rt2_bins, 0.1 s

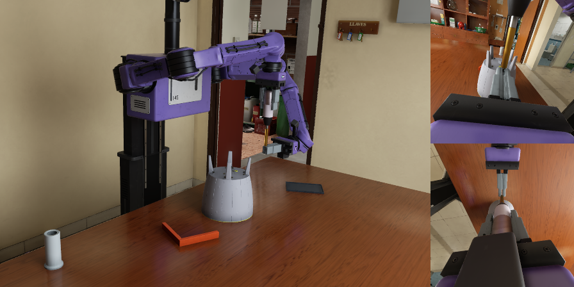R 499 30 359, 0 -1 -100, 100 2 0, 36. L 501 39 194, -18 -98 0, -98 18 0, 3. Base. Camera 1288 -1297 619, -59 77 -26, 79 62 4

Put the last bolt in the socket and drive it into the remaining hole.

0 128 128 126 128 128 128 188 128 128 128 128 128 128 241 128 128 128
